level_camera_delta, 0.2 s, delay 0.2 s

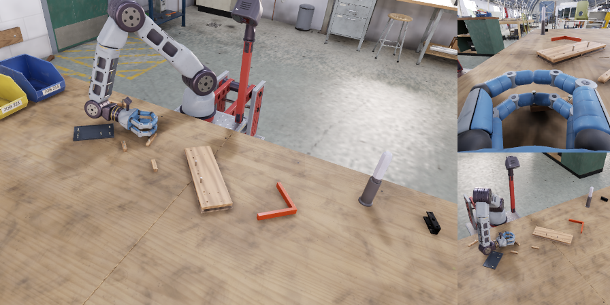R -220 719 1099, 96 13 -25, -26 0 -97, 0, tips 18 -6 130, 18 5 129, -18 7 130, -18 -6 130. Base. Camera 764, 5 59 80, 100 -9 0

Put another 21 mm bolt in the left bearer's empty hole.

R500503500t500504498i500494497m500493496r500507496
